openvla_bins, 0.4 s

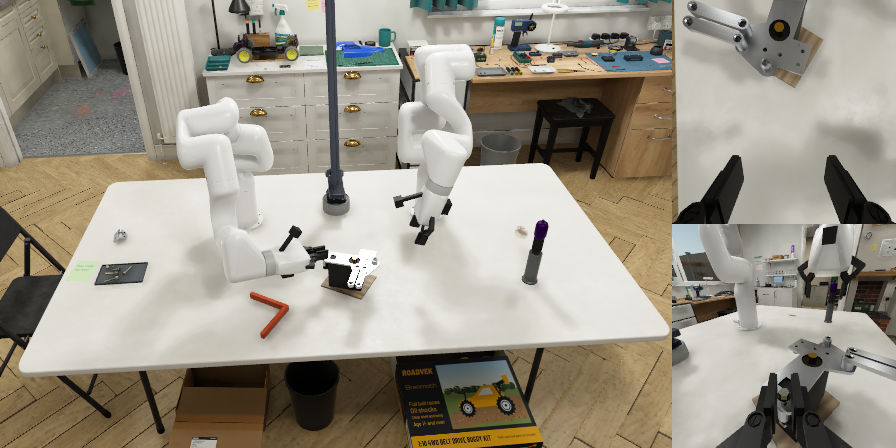R -51 87 1696, 89 -15 42, 44 52 -73, 13. L 241 20 1671, -28 80 54, -6 -57 82, 80. Camera 1938, -2 -82 -58

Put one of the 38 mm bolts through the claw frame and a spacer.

128 131 130 128 128 128 0 128 128 128 128 128 128 228
